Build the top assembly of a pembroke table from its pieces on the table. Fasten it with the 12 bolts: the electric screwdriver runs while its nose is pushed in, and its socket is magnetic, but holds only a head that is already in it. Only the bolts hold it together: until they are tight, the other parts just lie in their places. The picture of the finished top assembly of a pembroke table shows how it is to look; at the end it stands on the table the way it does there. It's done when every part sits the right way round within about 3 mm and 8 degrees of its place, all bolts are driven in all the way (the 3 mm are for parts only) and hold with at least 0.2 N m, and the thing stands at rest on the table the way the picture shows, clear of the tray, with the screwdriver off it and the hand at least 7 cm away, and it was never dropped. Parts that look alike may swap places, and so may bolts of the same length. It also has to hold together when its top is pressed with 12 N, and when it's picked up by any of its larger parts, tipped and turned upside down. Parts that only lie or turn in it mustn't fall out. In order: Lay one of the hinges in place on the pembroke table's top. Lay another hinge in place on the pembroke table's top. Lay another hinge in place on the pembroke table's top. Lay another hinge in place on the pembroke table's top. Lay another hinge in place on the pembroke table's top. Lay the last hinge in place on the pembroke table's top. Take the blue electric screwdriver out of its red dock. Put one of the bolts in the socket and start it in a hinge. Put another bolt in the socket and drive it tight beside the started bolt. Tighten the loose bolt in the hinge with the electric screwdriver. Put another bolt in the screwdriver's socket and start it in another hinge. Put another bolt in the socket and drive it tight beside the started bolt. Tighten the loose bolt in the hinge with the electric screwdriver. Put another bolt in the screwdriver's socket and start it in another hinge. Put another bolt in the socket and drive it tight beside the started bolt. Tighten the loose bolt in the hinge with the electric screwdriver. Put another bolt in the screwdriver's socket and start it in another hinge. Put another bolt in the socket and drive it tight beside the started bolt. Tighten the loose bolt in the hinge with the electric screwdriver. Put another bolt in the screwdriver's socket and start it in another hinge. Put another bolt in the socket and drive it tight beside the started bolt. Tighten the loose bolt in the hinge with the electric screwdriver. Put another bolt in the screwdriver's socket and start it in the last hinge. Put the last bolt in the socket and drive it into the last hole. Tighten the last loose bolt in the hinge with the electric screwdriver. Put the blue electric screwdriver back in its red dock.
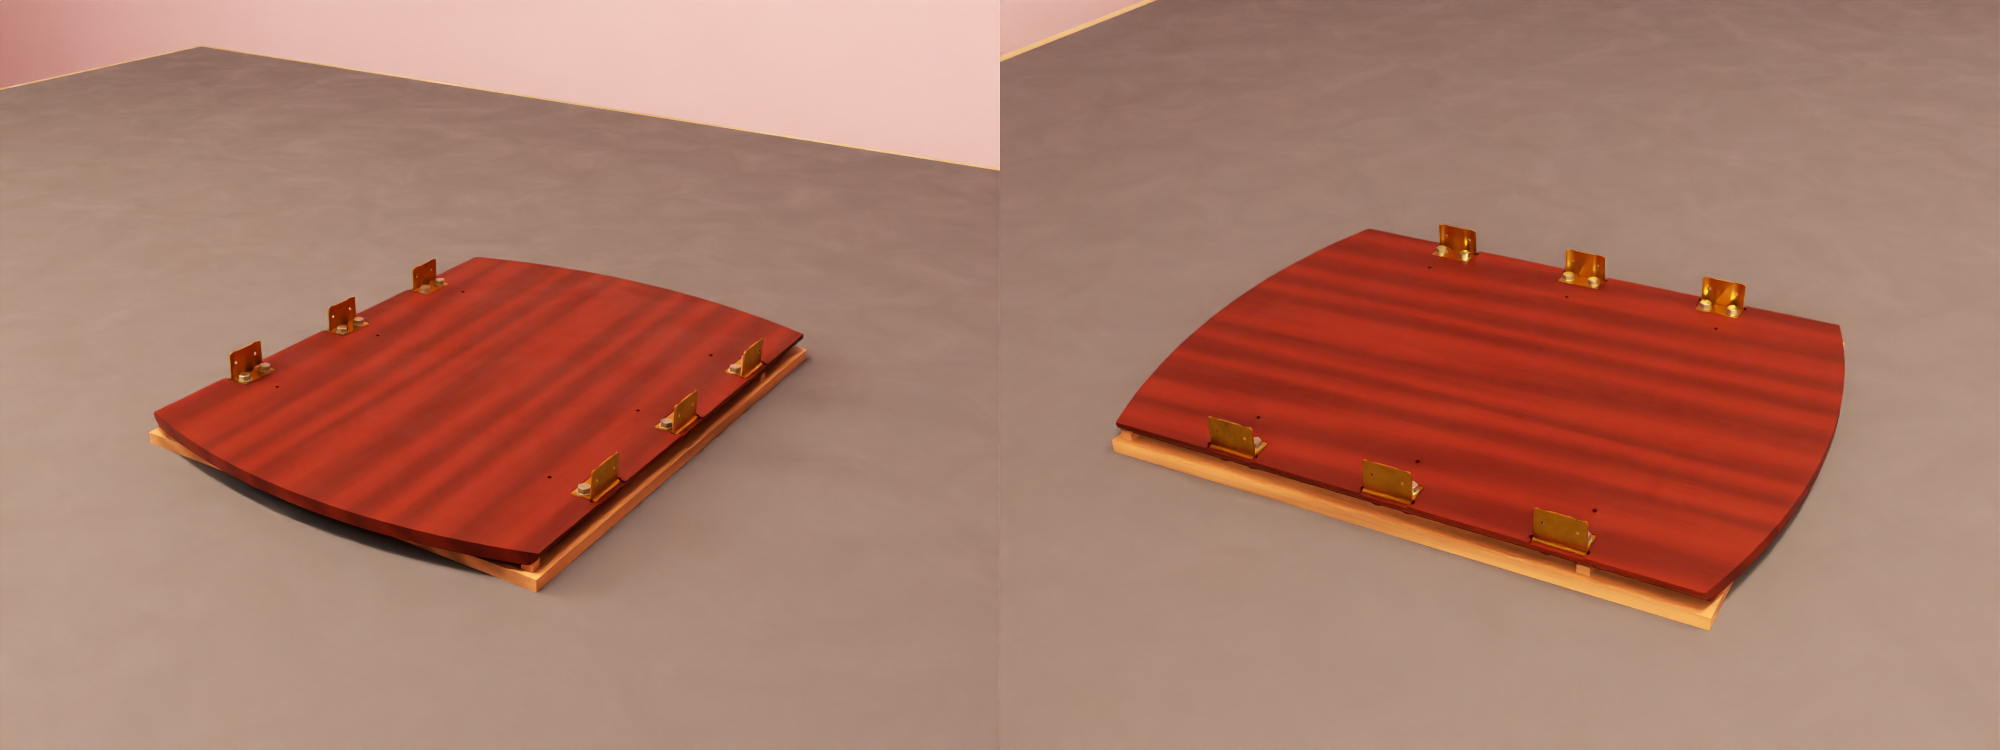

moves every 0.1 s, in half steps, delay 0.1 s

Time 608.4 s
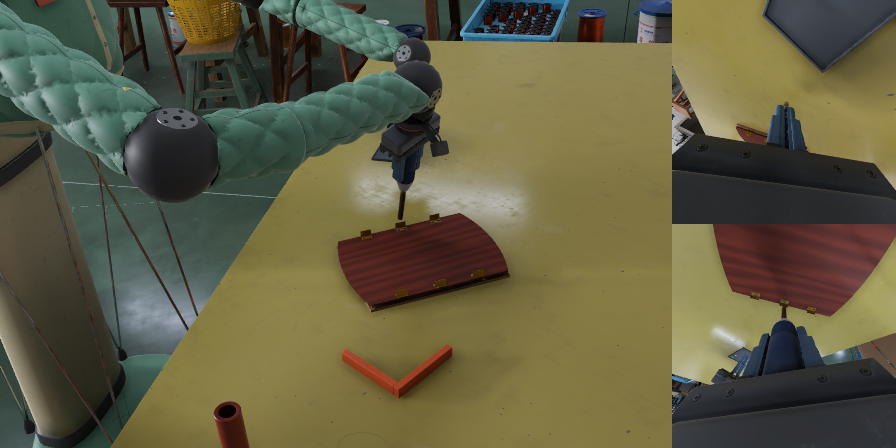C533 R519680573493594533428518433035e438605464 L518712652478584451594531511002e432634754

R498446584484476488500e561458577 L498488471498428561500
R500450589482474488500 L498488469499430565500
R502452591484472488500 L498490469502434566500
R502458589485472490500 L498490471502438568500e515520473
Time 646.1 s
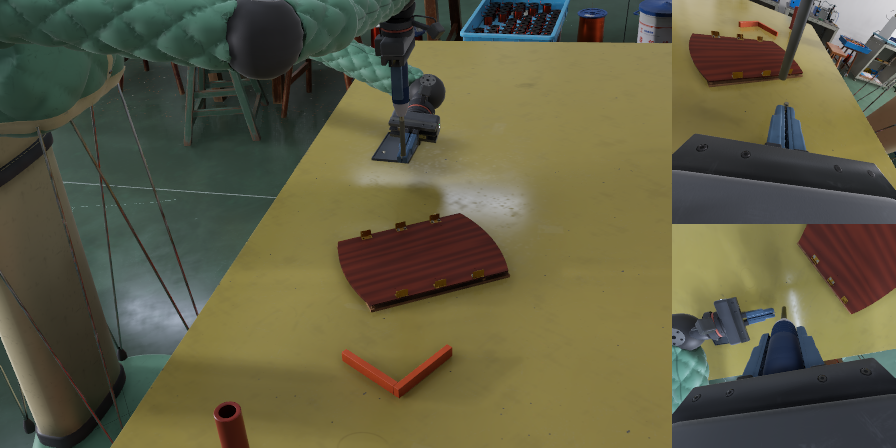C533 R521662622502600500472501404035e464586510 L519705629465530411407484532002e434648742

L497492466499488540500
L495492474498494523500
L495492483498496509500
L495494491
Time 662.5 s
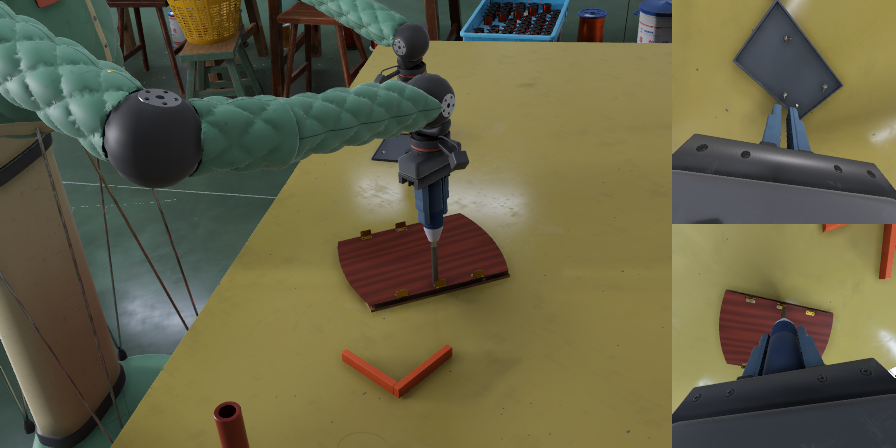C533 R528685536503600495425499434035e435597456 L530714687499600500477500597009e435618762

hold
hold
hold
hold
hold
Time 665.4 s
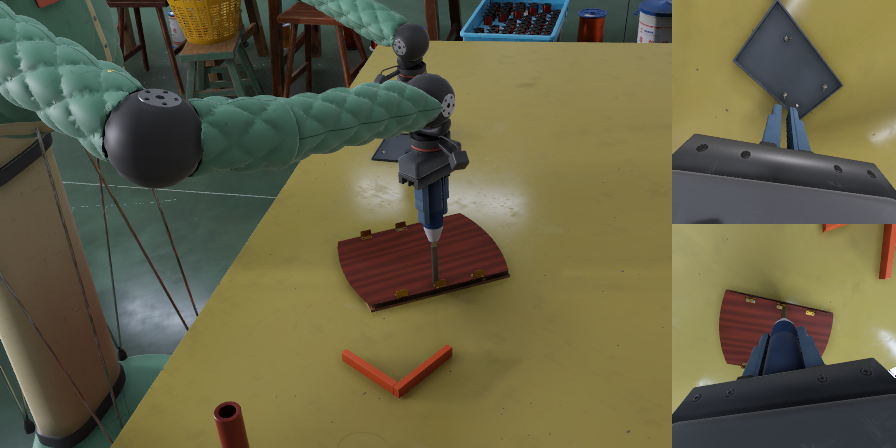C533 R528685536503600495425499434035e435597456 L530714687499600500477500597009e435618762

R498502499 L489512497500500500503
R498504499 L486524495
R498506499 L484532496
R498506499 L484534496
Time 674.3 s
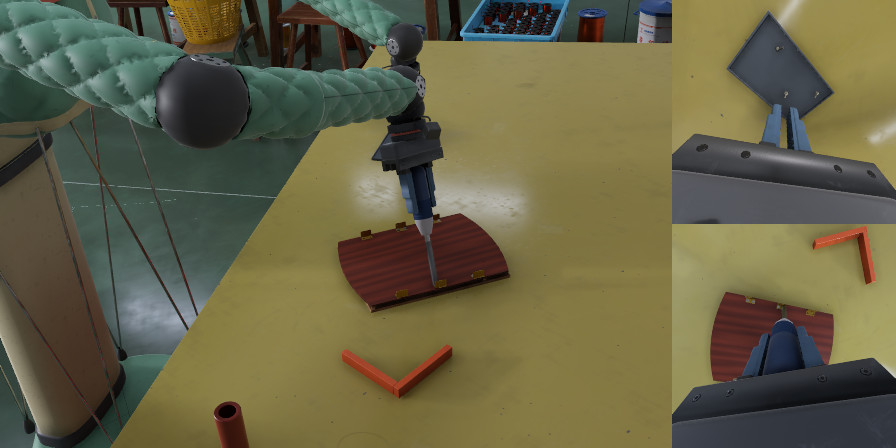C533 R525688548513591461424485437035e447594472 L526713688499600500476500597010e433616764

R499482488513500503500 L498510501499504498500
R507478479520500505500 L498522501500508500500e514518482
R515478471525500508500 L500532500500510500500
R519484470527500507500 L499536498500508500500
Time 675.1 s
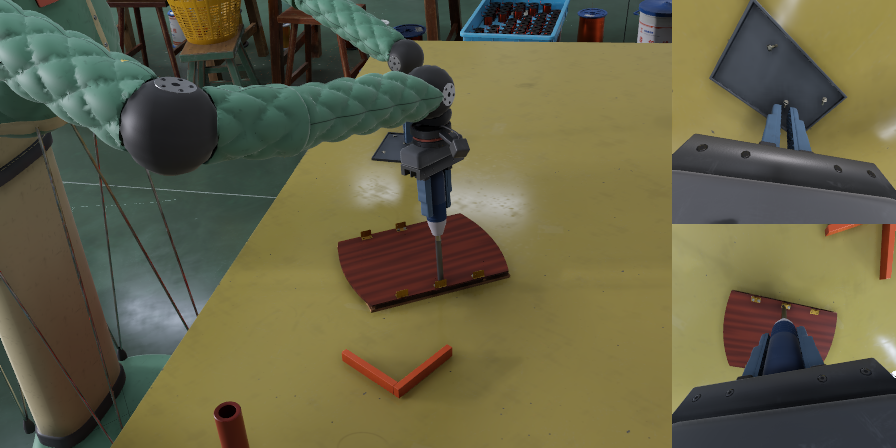C533 R531684539504599491425497434035e439595461 L526724689499600500484500599010e434620762

L496502499
L496500501
hold
hold
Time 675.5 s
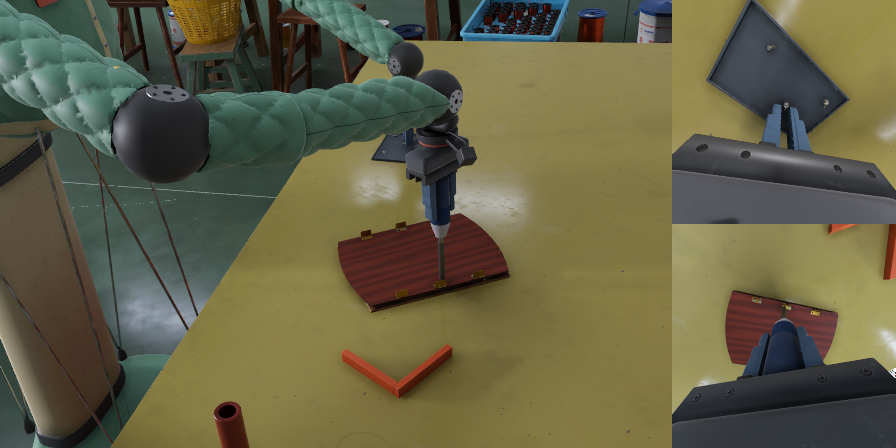C533 R532684537503600496425499434035e437597459 L526725689499600500484500599010e434621761

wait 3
R498496499
hold
hold
R498494499
hold
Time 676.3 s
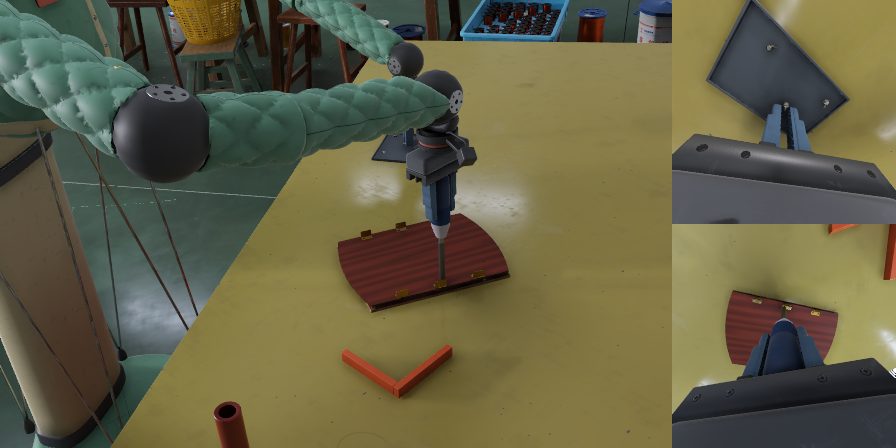C533 R532684537503600495425499434035e437597459 L526726688499600500484500599010e434621761

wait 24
L498496499500500500490
R497496497
R499498496
R499500496
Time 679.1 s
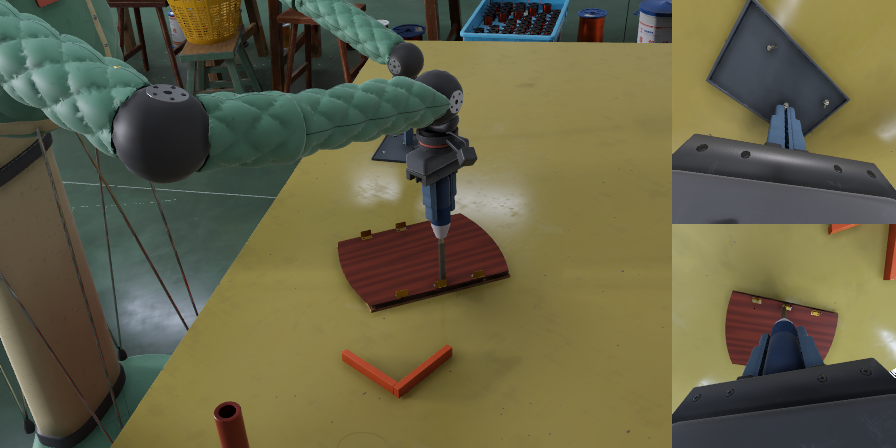C533 R532684537503600495425499434035e437597458 L526726688499600500484500599002e434621761

R497500497
R496500499499500498500
R498504499
R498506499
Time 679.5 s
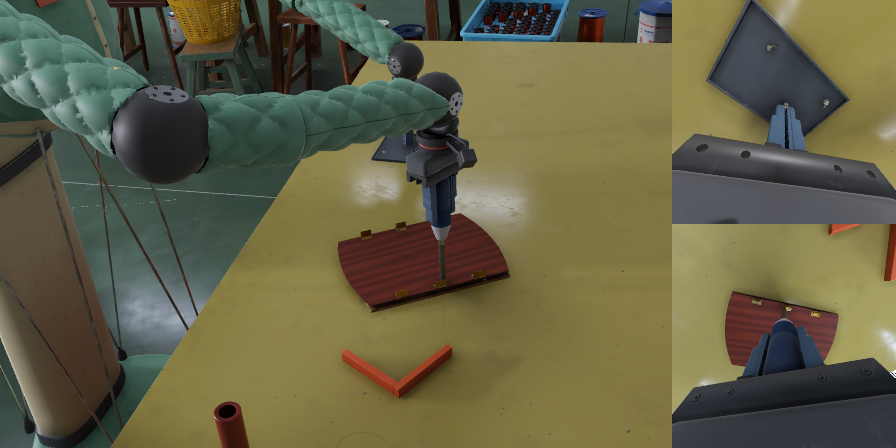C533 R532685537504600495425500434035e437597458 L526725688499600500484500599002e434621761

R498506499
R498506499
R498508499
hold
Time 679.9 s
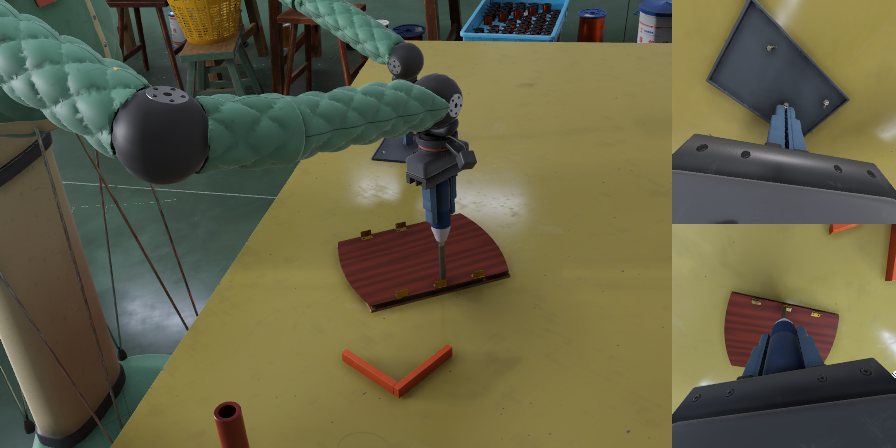C533 R532686536504600495425500434035e437597459 L526726688499600500484500599002e434621761

R498506499
hold
R498506499
R498506499
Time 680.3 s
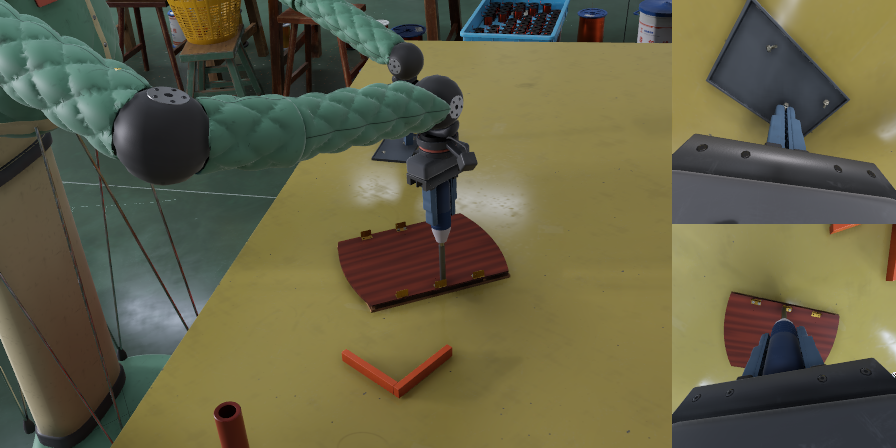C533 R532686537503600495425499434035e437598459 L526726688499600500484500599002e434621761

R498508499
hold
hold
hold
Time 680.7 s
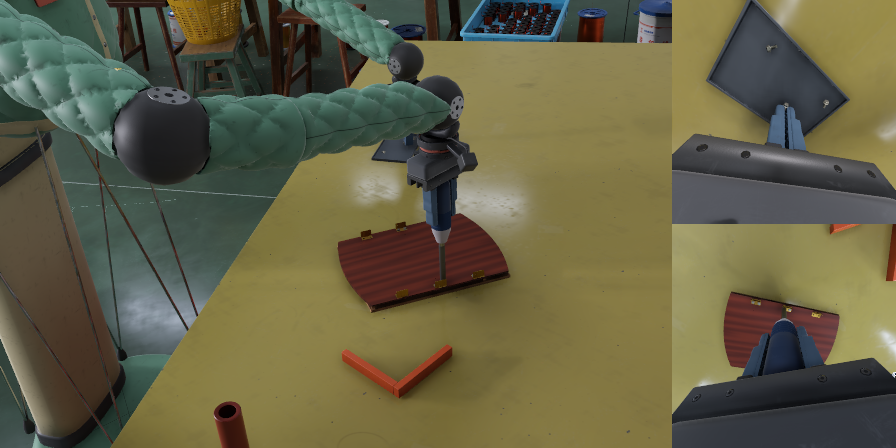C533 R532687537503600495425499434035e437598459 L526726688499600500484500599002e434621761

hold
R497506497
hold
hold
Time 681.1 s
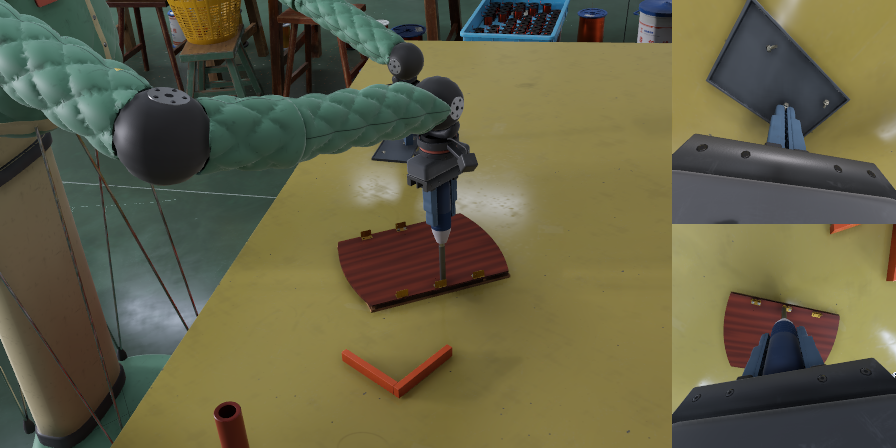C533 R532687536503600495425499434035e437598459 L526726688499600500484500599002e434621761

hold
hold
hold
hold
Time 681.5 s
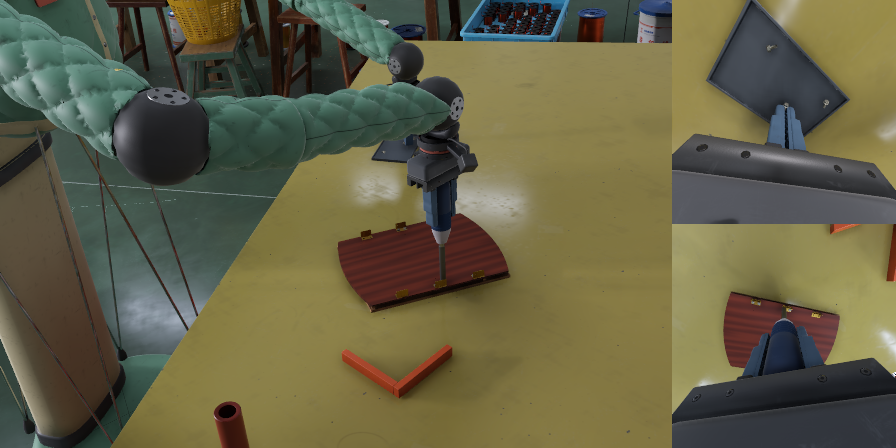C533 R532687536503600495425499434035e437598459 L526726688499600500484500599002e434621761

hold
hold
hold
hold
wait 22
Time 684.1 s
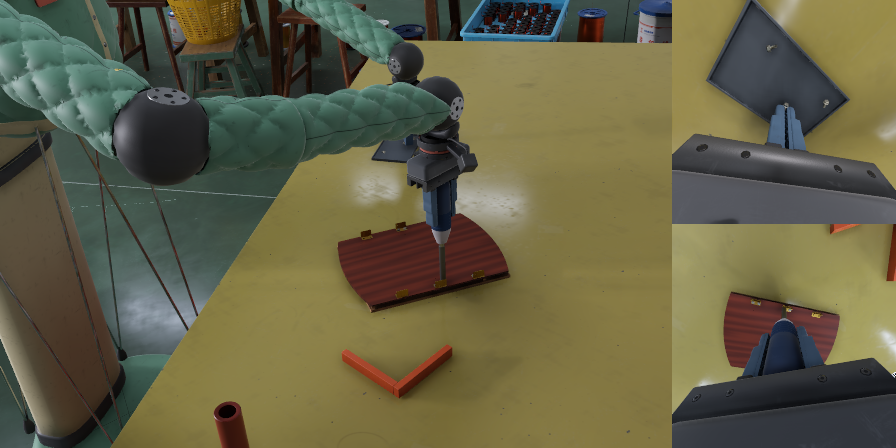C533 R532687536503600495425499434035e437598459 L526726688499600500484500599002e434621761

hold
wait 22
R496502501 L498492499
R496498501497500497500 L499486498
R494496510493500496500 L498478492496496501500
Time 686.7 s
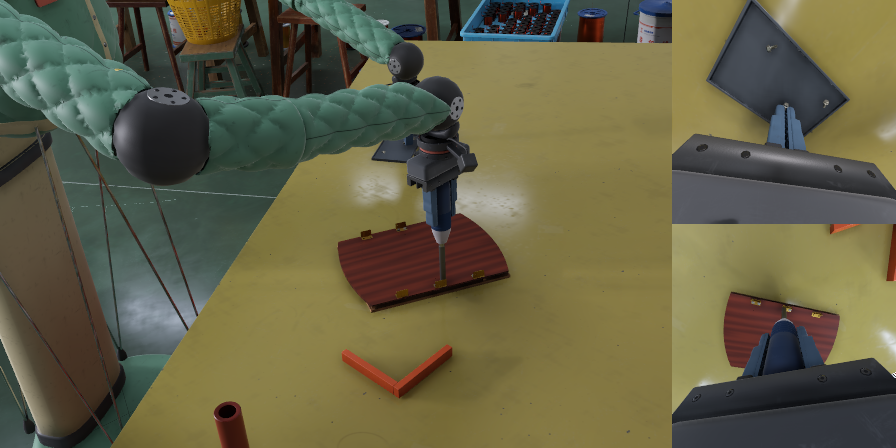C533 R532687536503600495425499434035e437598459 L526725688499600500484500599002e434621761

R491498519484500494500 L495470483491490505500
R489500528477500492500 L495462468484480509500
R489502528477500492500 L493458452475468513500
R489506528477500492500 L489460437467460522500
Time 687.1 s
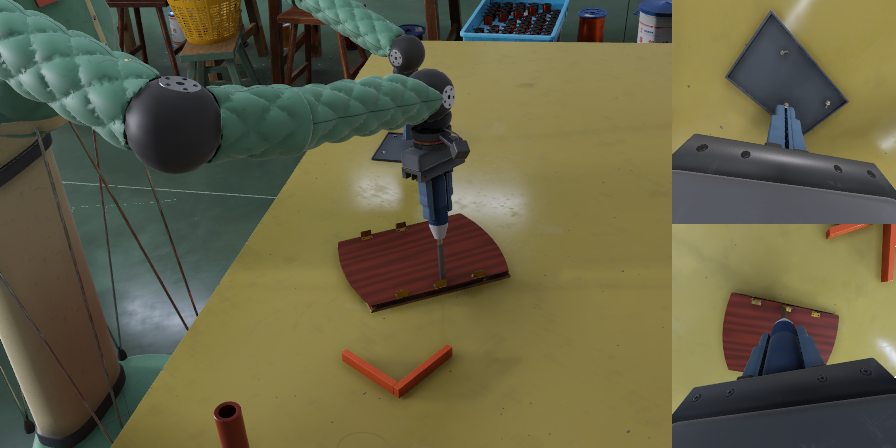C533 R531686540507598484425494435035e441596463 L526720685496600493476506597002e433620762

R489506526479500491500 L487462425462454527500
R488506524481500493500 L490466420461452532500
R489506522482500495500 L489468416463450537500e512540470
R492502517489500497500 L488474418464452541500
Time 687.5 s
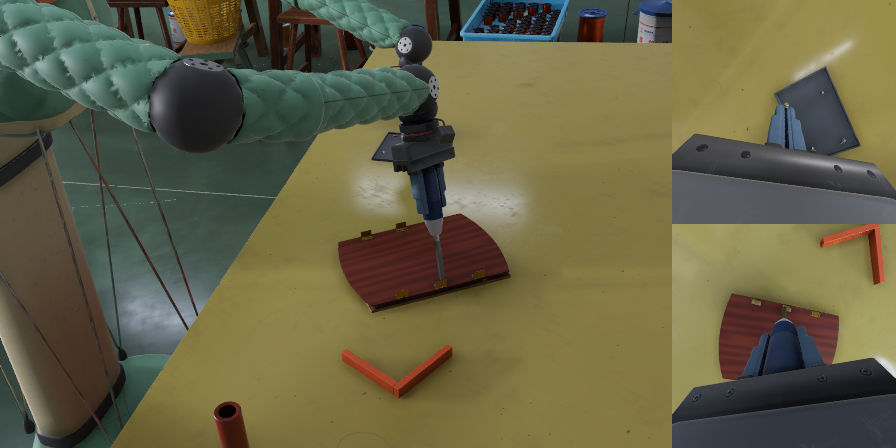C533 R529687546512593467424487436035e447594471 L524712669484592464444521580002e433624760

R494496508496500499500 L488478420465456545500
R495490505 L488480420464458549500
R495484505 L488482420467462553500
R494474514502498499500 L487486423469466554500
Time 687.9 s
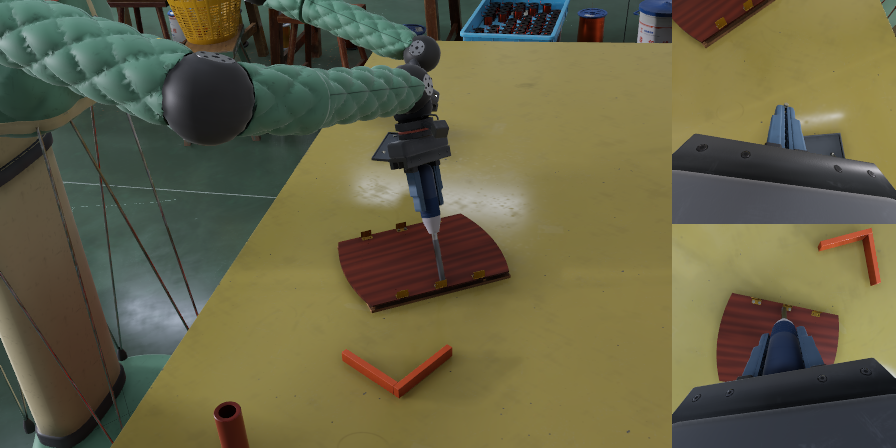C533 R528687549514591461424485437035e449593475 L523707652473572436415514551002e434632754

R493466527502496501500 L489488422470470556500
R491458544504492505500 L489492424470474558500
R490452563507488509500 L490496428474478557500e513562434
R488450578511484509500 L490494434478484548500
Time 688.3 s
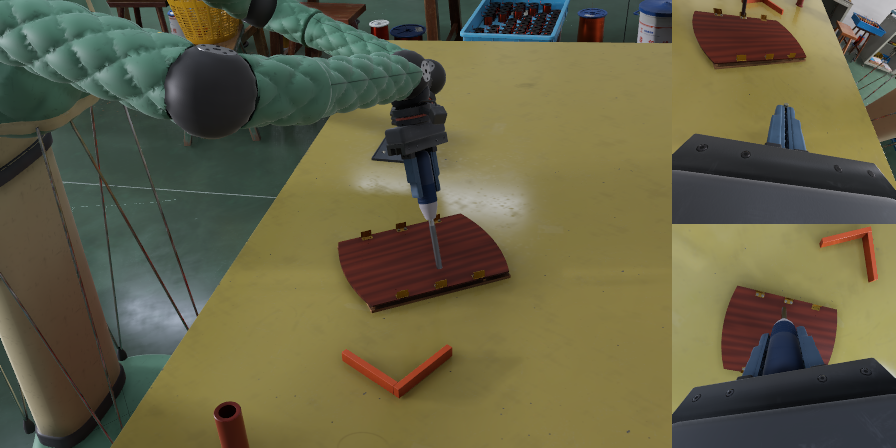C533 R527682555513592464426485434035e450591477 L521705635466542416406484530002e434645745

R489450586513480509500 L489492445484488533500
R489452594513478509500 L488494458490492524500
R487456597513478511500 L493492473495496512500
R487460597513478511500 L494494485
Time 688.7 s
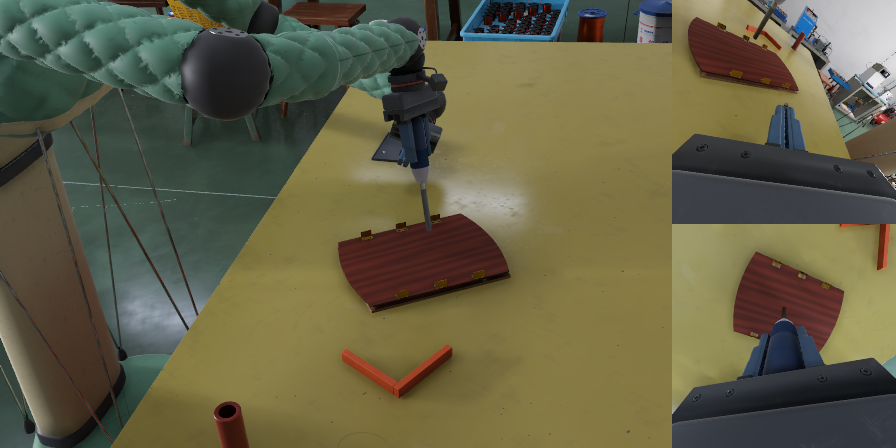C533 R526672573511596473437486424035e454588484 L519704624465521409411462525002e434653737

R487462597515478508500
R488464599514478506500
R488468599517476508500
R487472597517476508500 L498496499
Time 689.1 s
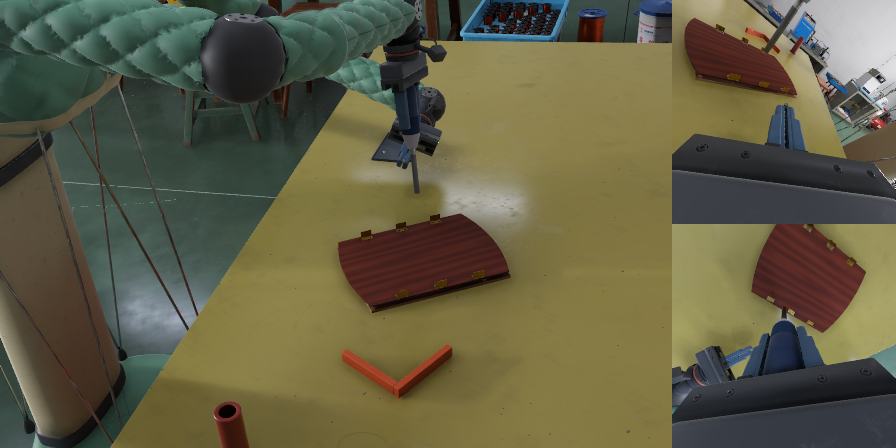C533 R524665595507599485452490413035e459588494 L519703622465520408412460525002e434654736

R489478594514478506500
R490484584514480505500
R490494567511484503500
R491500544507490502500
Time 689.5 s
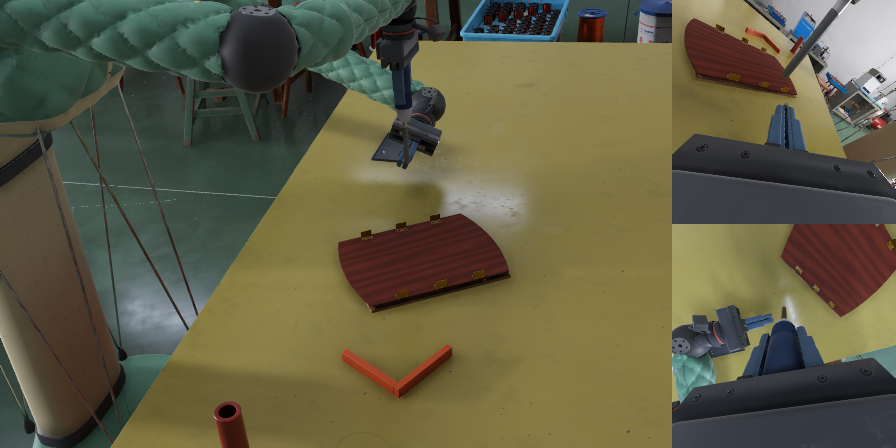C533 R522661615504600496467498406035e462589506 L519703622465520408412460525002e434654736

R494502524504494501500
R496500509
hold
hold
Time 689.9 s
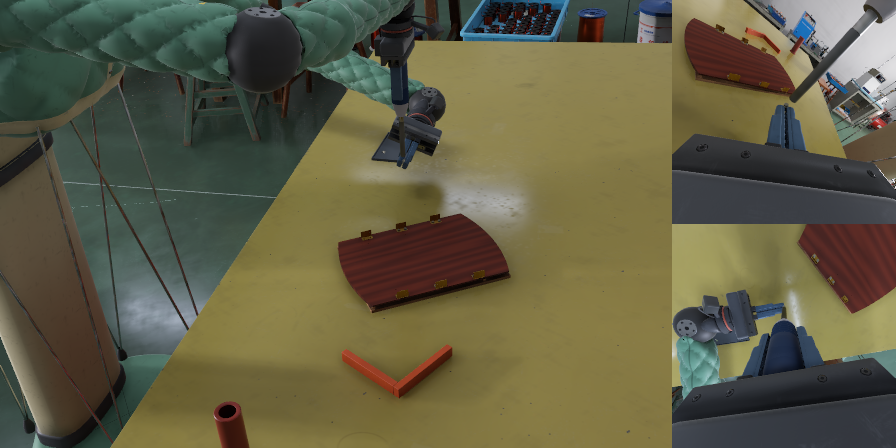C533 R521663622503600500472501404035e463591510 L519703622465520408412460525002e434654736

hold
hold
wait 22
L498494499
L498490499
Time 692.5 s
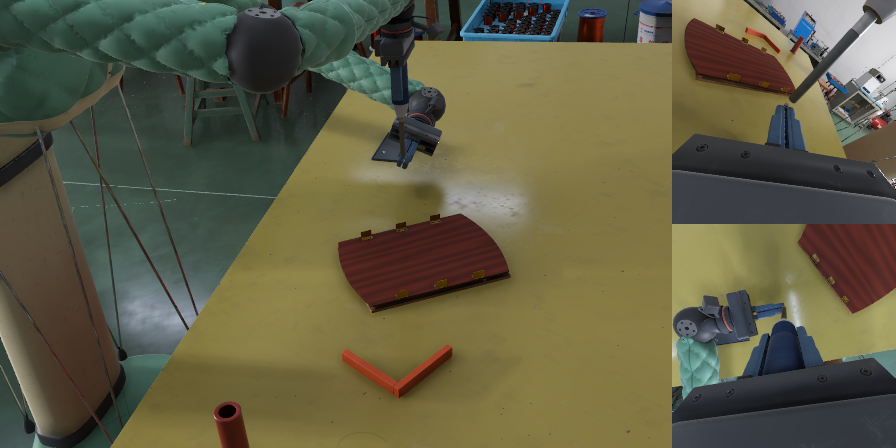C533 R521663622503600500472501404035e463591510 L519703622465520408412460525002e434654736

L496486499
L496486499
L496486501
L496488501
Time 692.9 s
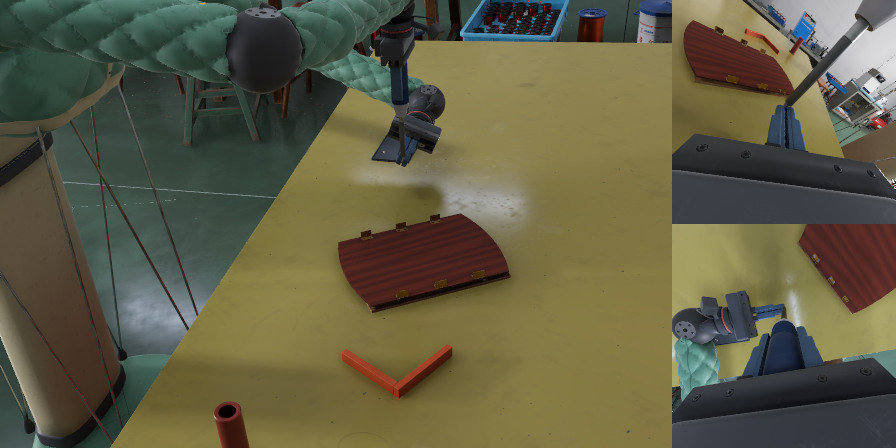C533 R521663622503600500472501404035e463591510 L519702622465520408411461525002e434653737

L494492502
L494494500
L496496499495500491500
L499496498491500475500
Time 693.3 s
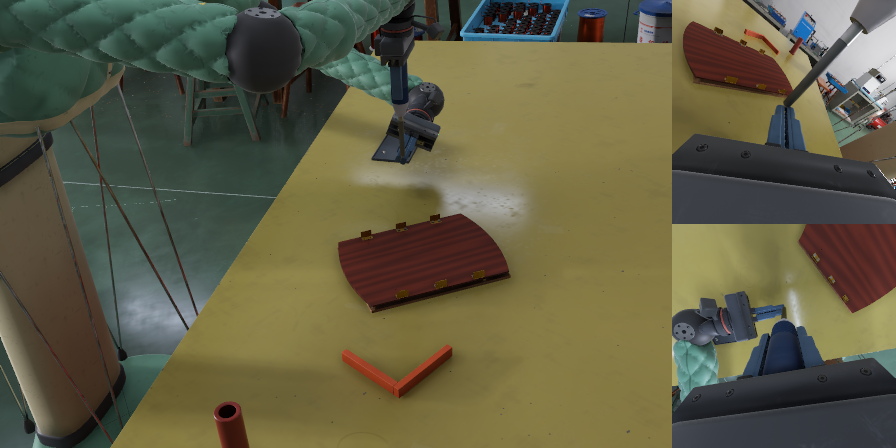C533 R521662622502600501472501404035e463591510 L518701622466521408411460524002e433653738

L501496498491502467500
L501496498490502465500
R498496499499520498500 L501494498491500467500
R498500499499558498500 L501496498490500472500
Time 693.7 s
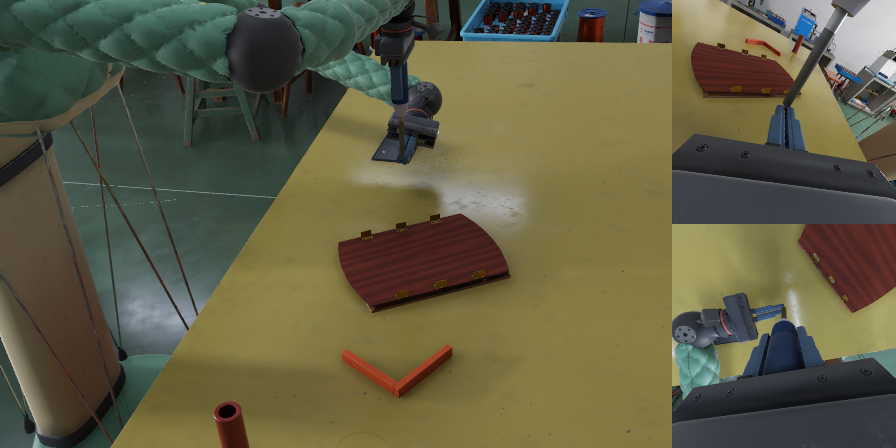C533 R521662622502600500472501404035e463591510 L519701622469522407406481527002e431655738

R498498499499586498500 L503496497492500479500e502510485
R498498499499598498500 L501498496497500488500
R498496499501556498500 L499496498
R496496499502476499500e501512512
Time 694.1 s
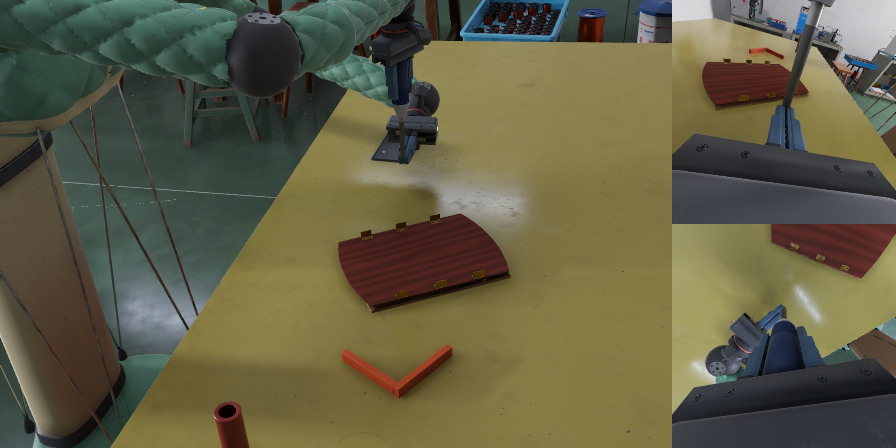C533 R521663621502600498426501433035e462594510 L520701621473522406404498527001e429656738

R498494499502418499500 L498494501
R496494501500398500500
R498494501500396500500 L498494499
R496496499500398500500 L497496497
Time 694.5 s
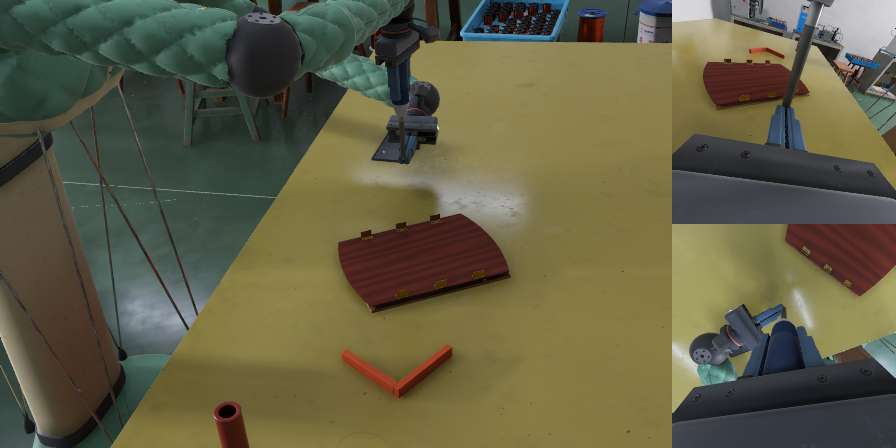C533 R521663622503600500459501409035e463592510 L520701622473522406404498527002e429656738

R498496499502400499500
R498496499502402499500 L498496499
R498496499500434500500
R496496499500494500500
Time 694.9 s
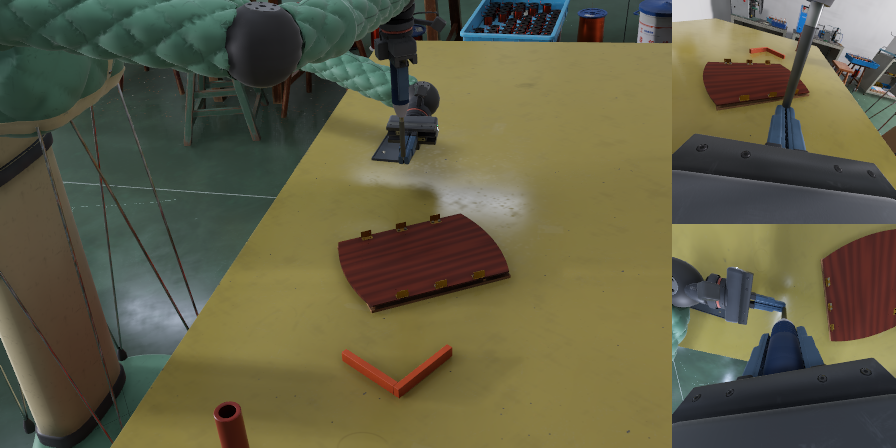C533 R521663623502600502531501405035e463589510 L520701621473522406404498527002e429656738

R496496499500524500500
R498496499502518499500
hold
hold
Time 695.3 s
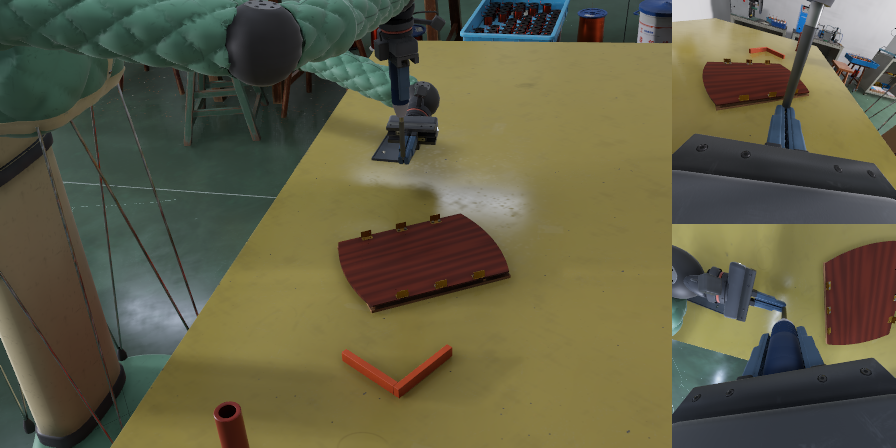C533 R521663623503600502530501405035e463589510 L520701621473522406404498527002e429656738

R496496499500500500500
hold
hold
hold
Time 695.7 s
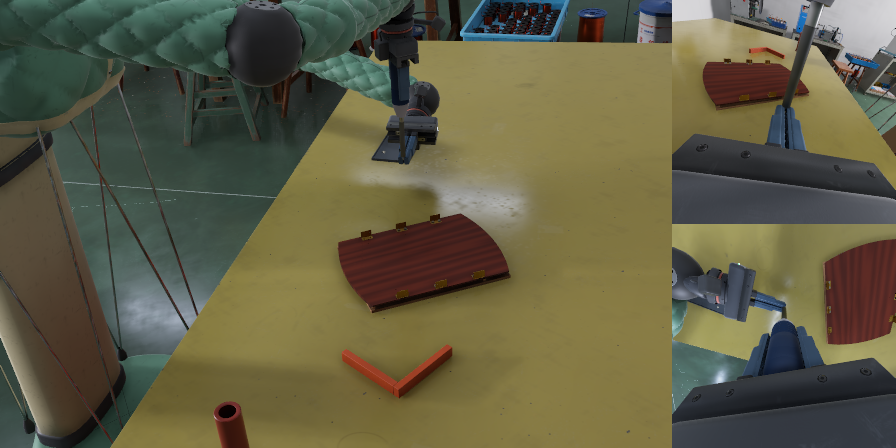C533 R521663623503600502529501404035e463589510 L520701621473522406404498527002e429656738

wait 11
L498496499500500500515
L498496499500500500508
hold
hold
R498494499
hold
R497494497 L498496501
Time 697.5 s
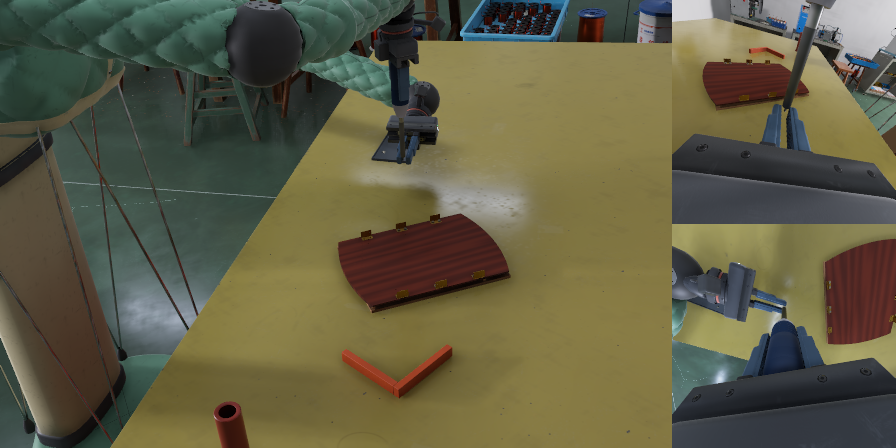C533 R521663623502600502529501404035e463589510 L520701621473522406404498527009e429656738

R493492490500504500500 L500498506499500498500
R487492477500512500500 L500498516502502493500
R478494458502524499500 L497498526505506482500
R466498439502538499500 L496496537509510466500
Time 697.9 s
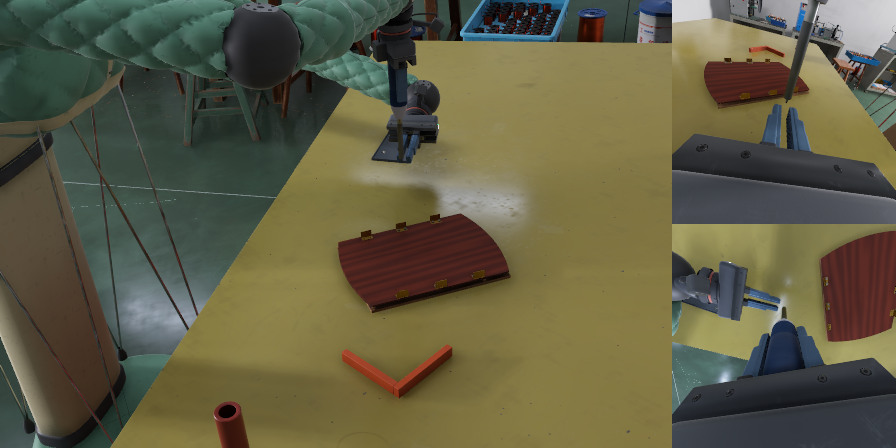C533 R520663620502600502523501403035e463589507 L520701624473524407404501528009e429655738

R457504421501552502500 L491496544515516450500
R453508411501562502500 L489496549519522441500
R451516406502568501500 L488498555523530431500
R450520408502568501500e455538419 L486500556524536429500
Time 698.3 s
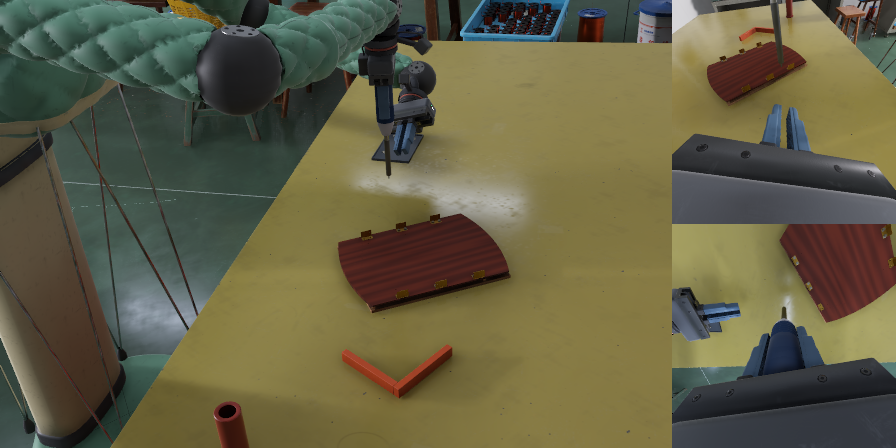C533 R511665602503600502483503401035e457591491 L518701634474544414415532542009e428649746

R452526410501566504500 L486502556525542433500
R456532417501562504500 L488504553524544437500
R460538424501556502500 L488506555527548439500
R467538441501544502500 L487510558528554443500
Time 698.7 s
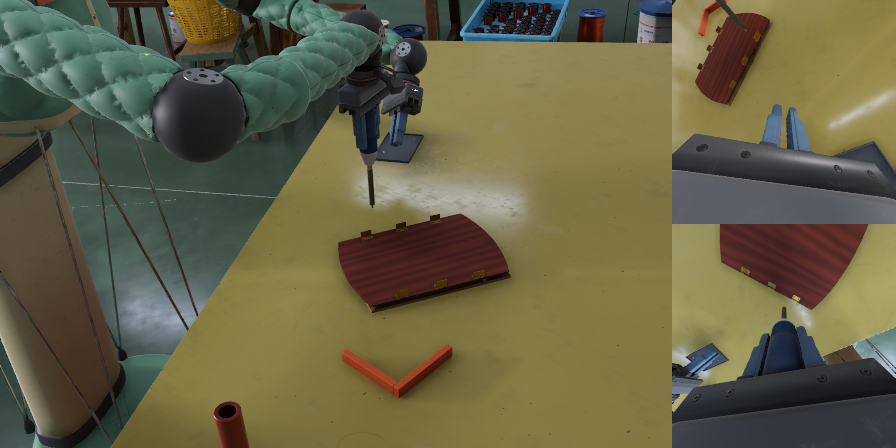C533 R501672583502600503440503420035e446598472 L516703646479570432456555571009e427638755

R475534461500530500500 L489510557529556448500
R483532478500518500500 L489512557530558452500
R489522491500508500500 L489514557531564456500e516468512
R495514497 L489514557533566462500
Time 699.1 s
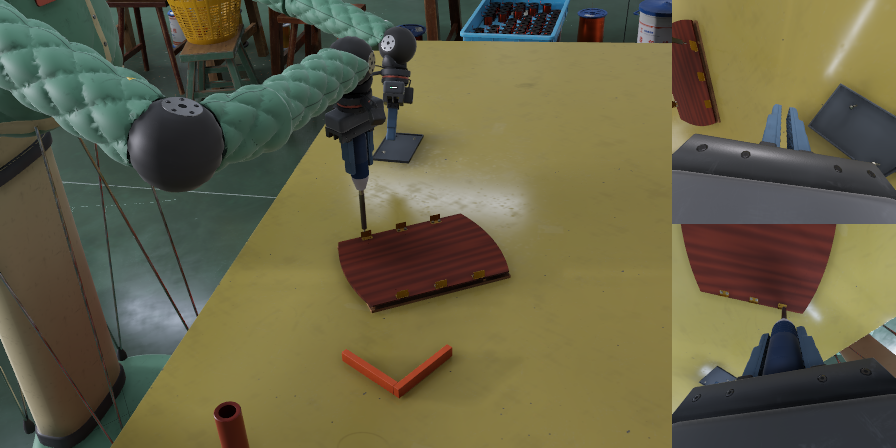C533 R497680576502600502425503434035e439603464 L513707659486589457511544589009e427628761

L489516557537568467500
R498496499500500500500 L488514553536564473500
L489514549533560478500
R496494499 L490512540527550484500
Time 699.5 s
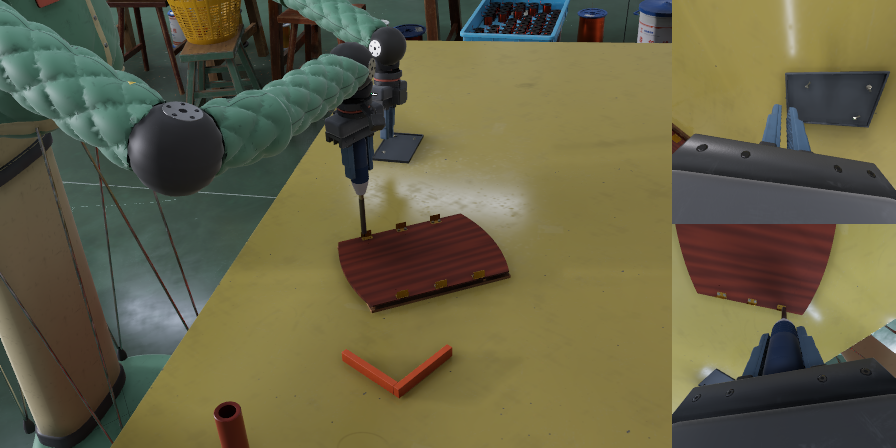C533 R497682576502600502425503434035e439605464 L512711671494599487561514578009e428622764

L492510529520534490500
L495504518513522494500
L498500507
L498498501502502499500
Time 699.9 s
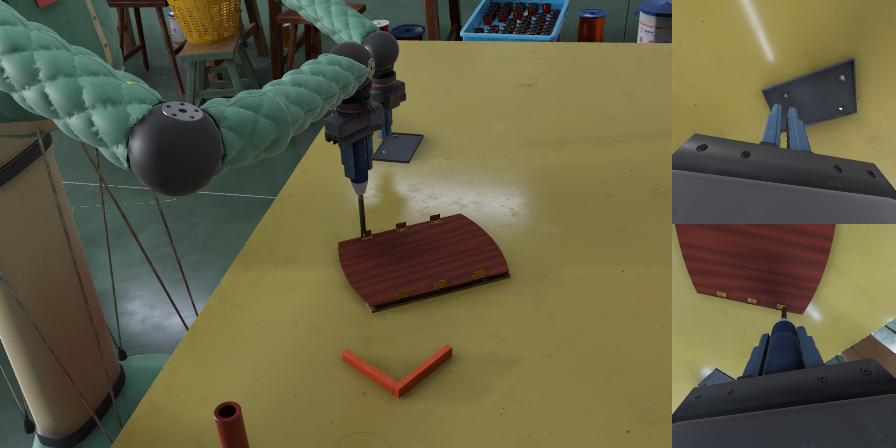C533 R497682576502600502425503434035e439605464 L511713677499600500578501563009e429619765

hold
hold
hold
hold
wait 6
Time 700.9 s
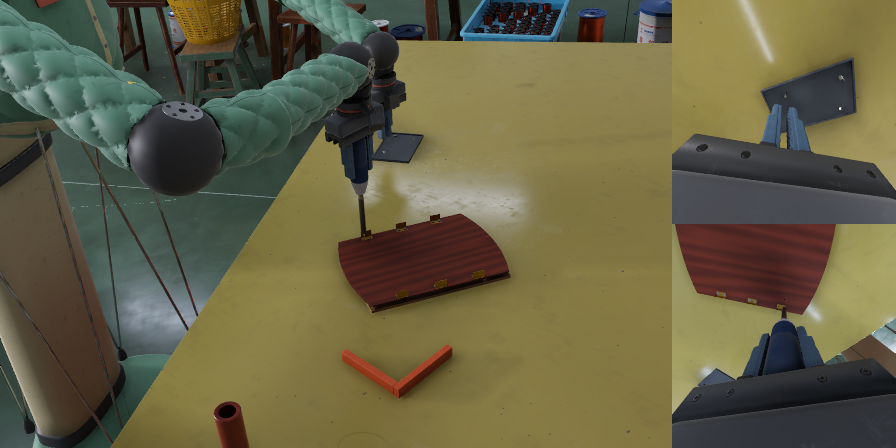C533 R497682576502600502425503434035e439605464 L511714678499600500578501563009e429619765

hold
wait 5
R498498499
R498502501
R498504501
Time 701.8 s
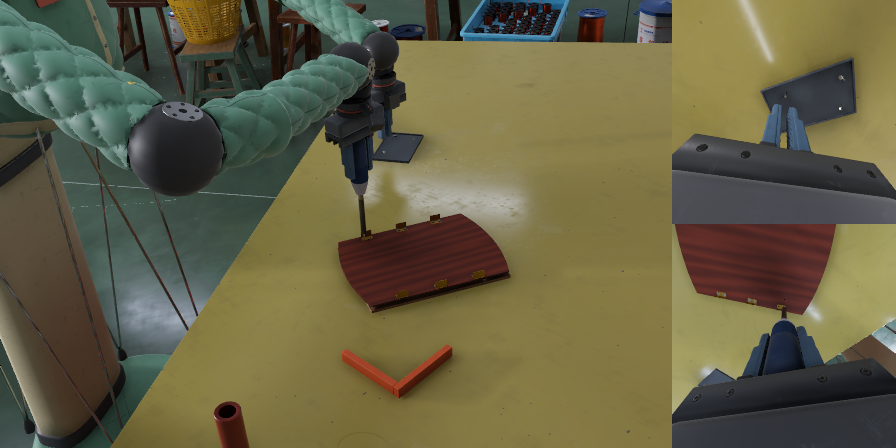C533 R497682576502600502425503434035e439605464 L511714678499600500578501563009e429619765

R498502501
R498500501
R496500501
hold
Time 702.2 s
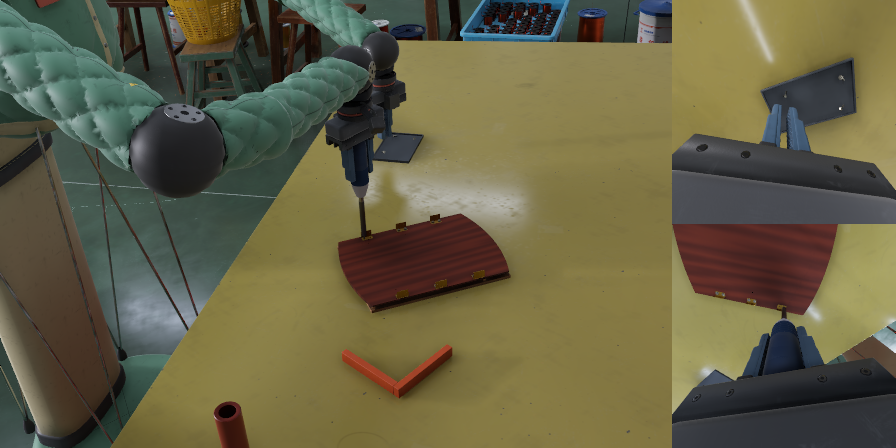C533 R497684576502600502425503434035e439606465 L511714678499600500578501563009e429619765

R498498499
hold
R498498499
R498498499
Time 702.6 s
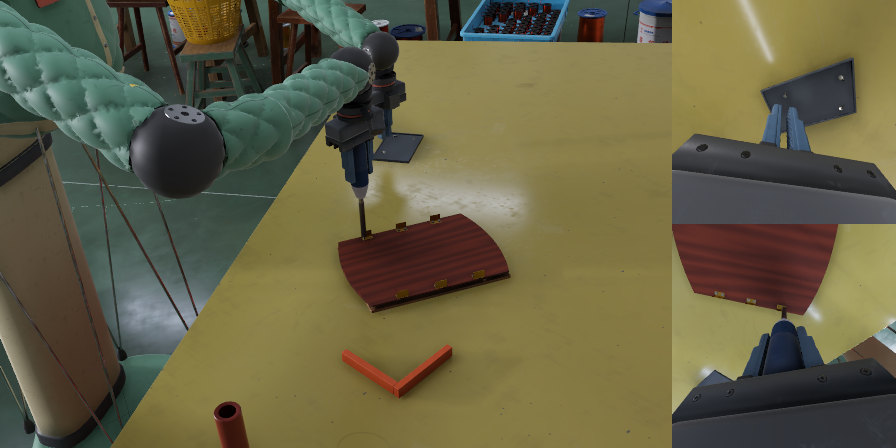C533 R497684576502600502425503434035e439606465 L511714678499600500578501563009e429619765

R498500499
hold
R498498499
R498496499
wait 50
L498496499500500500505
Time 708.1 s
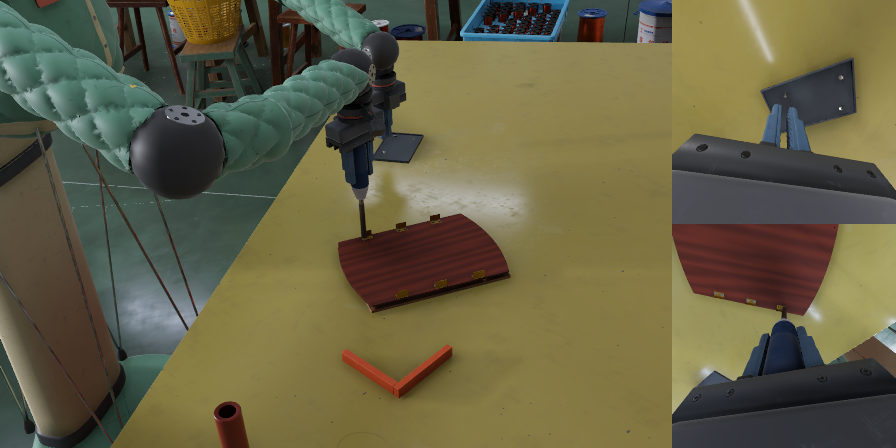C533 R497685576502600502425503434035e439607465 L511714678499600500578501563009e429619765

R498500499 L496502499
R498504499 L496512501
R495508497 L497524503
R497510497 L496534501
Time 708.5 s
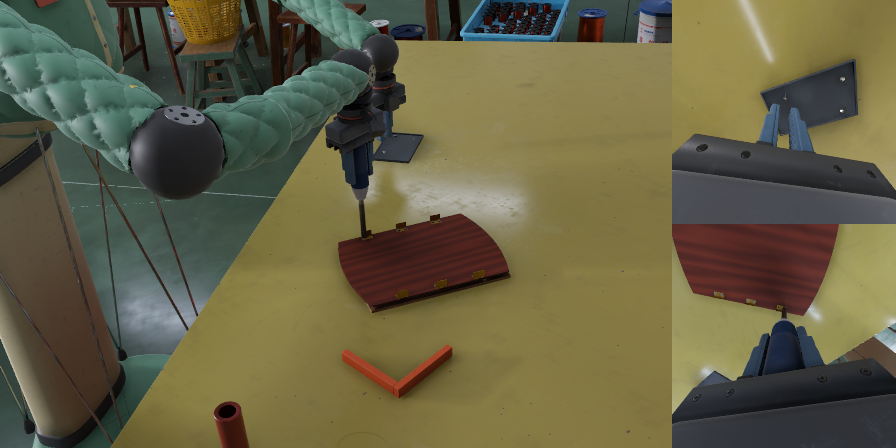C533 R497685576502600502425503434035e439607465 L511716678499600500578501563014e429620765

R498510499 L494534502
L497528503
L497520503500502500503
L498512501
